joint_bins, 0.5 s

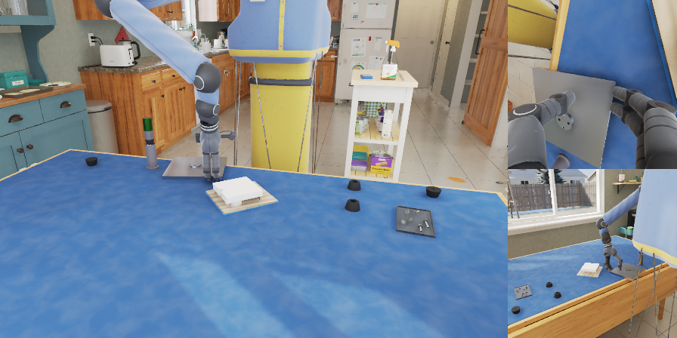R joints 81 22 -119 96 -70 6 147, 581 -104 36, -35 -10 -93, 89 27 -36, 62, tips 0 -42 176, 15 43 178, -15 43 178. Torso joints 859. Base. Camera 1707 361 522, -89 -25 -38, -27 96 0

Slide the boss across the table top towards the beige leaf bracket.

128 124 124 138 125 120 118 78 128 128 128 128 127 128 128 127 128 128 128 128 128
